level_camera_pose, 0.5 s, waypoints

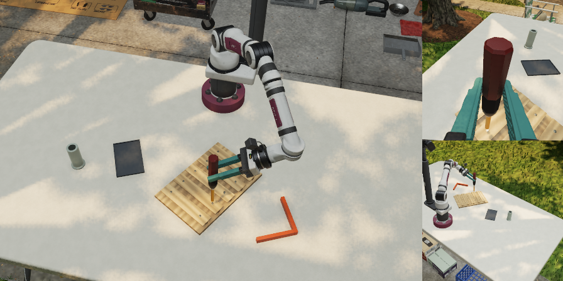R 10 1043 732, -90 43 -5, -5 2 100, 28. Camera 1241, 1 77 63, 100 -1 0
R502761433410543495495502600028

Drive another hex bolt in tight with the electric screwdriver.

R502765433410543495495501600000
